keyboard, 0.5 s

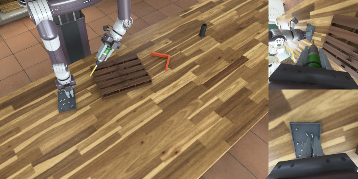R -353 996 776, 0 100 0, 90 0 43, 11. L -166 819 894, -56 71 -43, 66 69 28, 33. Base. Camera 1022, 1 77 63, 100 -1 0

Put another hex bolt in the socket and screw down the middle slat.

R> a2 f5 w7 q8 x5 L> x32
